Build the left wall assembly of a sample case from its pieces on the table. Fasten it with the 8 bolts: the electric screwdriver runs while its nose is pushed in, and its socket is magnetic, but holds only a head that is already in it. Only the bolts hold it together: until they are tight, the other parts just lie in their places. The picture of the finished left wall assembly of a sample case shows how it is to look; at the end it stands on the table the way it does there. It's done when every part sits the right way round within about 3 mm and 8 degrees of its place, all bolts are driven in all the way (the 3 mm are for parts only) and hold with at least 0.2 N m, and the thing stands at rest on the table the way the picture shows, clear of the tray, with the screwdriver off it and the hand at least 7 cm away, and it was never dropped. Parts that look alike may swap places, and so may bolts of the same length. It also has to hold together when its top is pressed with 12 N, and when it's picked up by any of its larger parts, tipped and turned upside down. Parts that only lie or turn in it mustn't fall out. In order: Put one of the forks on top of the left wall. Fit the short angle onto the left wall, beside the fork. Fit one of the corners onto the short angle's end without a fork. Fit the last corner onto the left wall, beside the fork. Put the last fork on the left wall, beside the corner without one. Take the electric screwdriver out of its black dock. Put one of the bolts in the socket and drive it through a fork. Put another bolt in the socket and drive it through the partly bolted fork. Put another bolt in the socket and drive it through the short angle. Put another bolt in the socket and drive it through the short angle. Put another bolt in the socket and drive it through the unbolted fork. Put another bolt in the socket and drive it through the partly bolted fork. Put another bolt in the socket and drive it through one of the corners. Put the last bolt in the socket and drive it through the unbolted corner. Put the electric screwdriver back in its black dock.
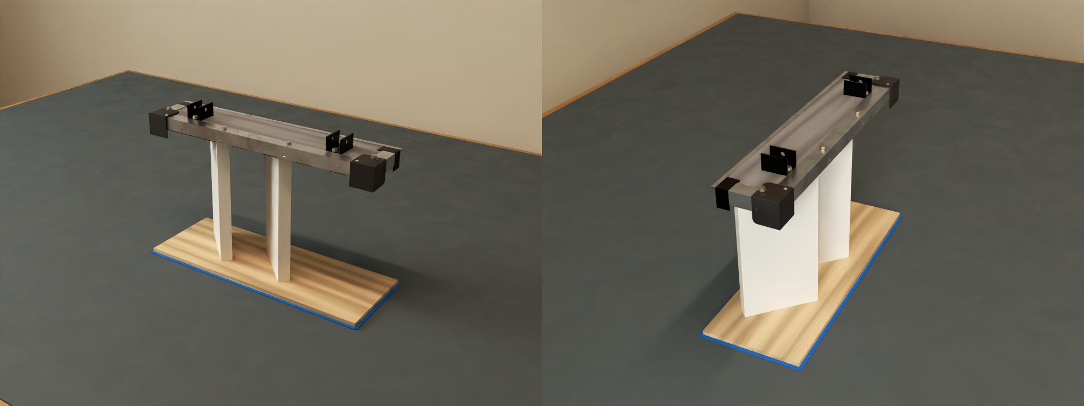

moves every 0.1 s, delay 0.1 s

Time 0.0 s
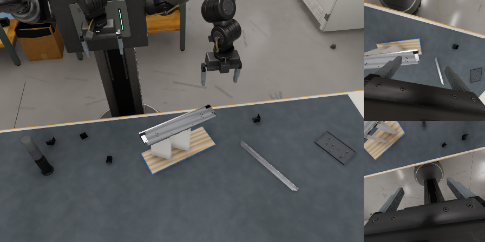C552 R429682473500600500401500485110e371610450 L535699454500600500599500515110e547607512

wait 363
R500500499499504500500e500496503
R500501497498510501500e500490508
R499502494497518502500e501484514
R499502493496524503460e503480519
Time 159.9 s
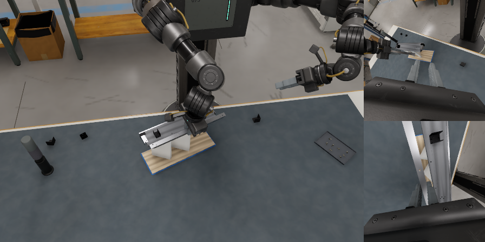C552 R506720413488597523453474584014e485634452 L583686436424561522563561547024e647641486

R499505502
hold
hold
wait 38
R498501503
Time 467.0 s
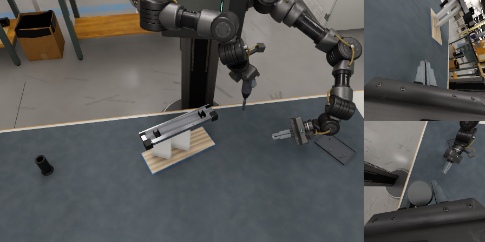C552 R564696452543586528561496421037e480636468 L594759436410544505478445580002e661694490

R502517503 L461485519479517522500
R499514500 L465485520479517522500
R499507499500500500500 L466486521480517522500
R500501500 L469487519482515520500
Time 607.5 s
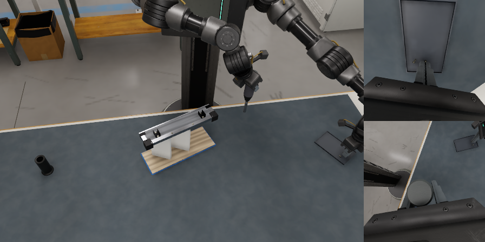C552 R567704454542585533563499422037e482634469 L675773422500600500588500547002e649695478

L492489493496511496500e499518508
L492494492495512495500e493530509
L494499492495511495500e487535509
L495500492495512494500e486532509
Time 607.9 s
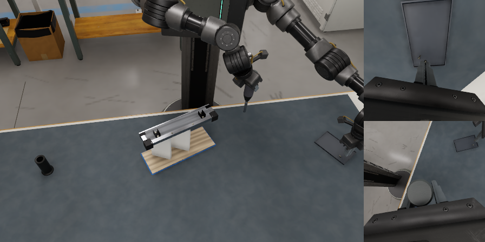C552 R566703454542585533563499422037e482634469 L672768419505600494593497535002e648701481

L491499488492517491500
L485498482489524488500
L482496479488528487500e495530522
L480496477487530486500
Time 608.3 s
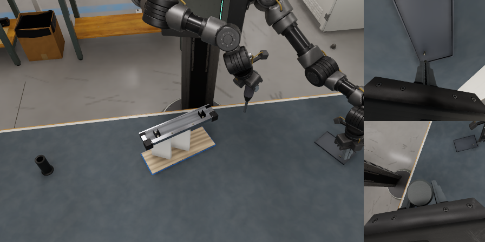C552 R567703454542585533563499422037e482634469 L669768414515597481598488513002e644714486

L479497478486530486500
L477497479486531486500
L475495481486531486500
L474494483485530486500
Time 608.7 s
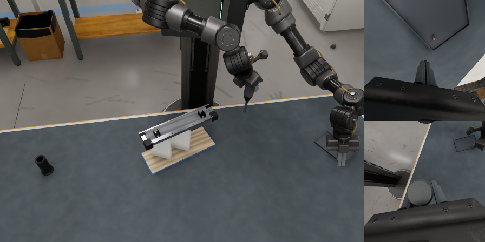C552 R567704454542585533563499422037e482634469 L661767405520588457591467476002e645722497

L472494486485530486500
L472493489485530486500
L472493491485529486500
L471493492484529486500
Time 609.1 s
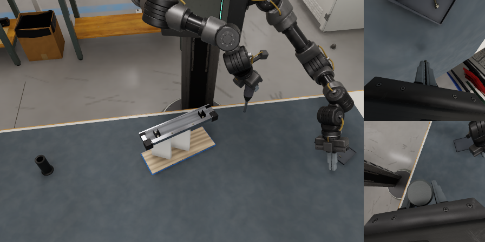C552 R566703454542585533563499422037e482634469 L649764398513574434566444450002e651724508

L469493494484529486500
L467493496484530486500
L466493499484530486500
L465493502484529486500
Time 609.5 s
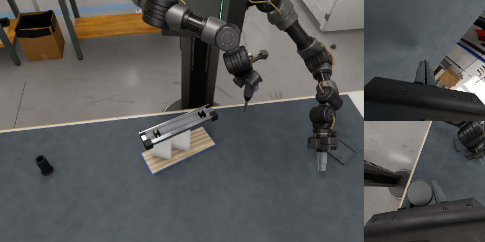C552 R566703454542585533563499422037e482634469 L636762396494557418529422444002e655724515

L464494504483529486500
L463494504483529486500
L463494506484529487500
L463493508484528487500
